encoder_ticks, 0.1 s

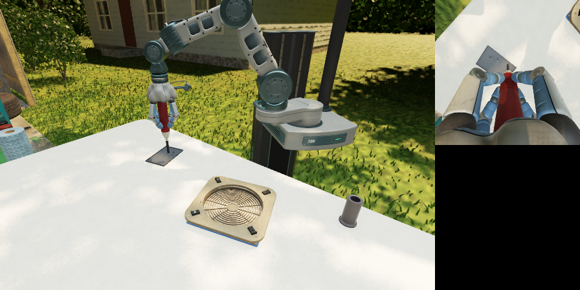R joints 75 28 24 97 1 59 -62, 10 -554 177, -1 0 -100, 75 -66 0, 27, tips 0 -20 156, 24 0 156, 0 26 156, -23 0 157. Torso joints 579. Base. Camera 879 -498 523, -87 15 -47, 17 98 0
2900,2367,2321,3151,2055,2717,1342,27,0,-20,156,24,0,156,0,26,156,-23,0,157,579,0,0,2048

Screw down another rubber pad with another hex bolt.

2937,2363,2344,3126,2064,2715,1268,12,0,2,144,-14,-1,131,2,-12,130,15,1,131,579,0,0,2048
